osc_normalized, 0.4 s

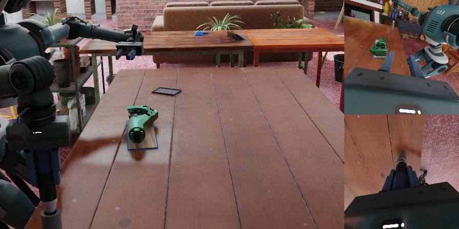R 351 -672 184, 0 0 -100, -99 -16 0, 32. L 377 362 198, -17 -97 -14, -98 18 0, 40. Base. Camera 624 -1443 591, -3 94 -34, 100 2 -2

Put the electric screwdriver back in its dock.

[-0.002, -0.005, -0.079, 0.000, 0.000, 0.000, 1.00, 0.000, 0.000, 0.000, 0.000, 0.000, 0.000, 0.27, 0.000, 0.000, 0.000]
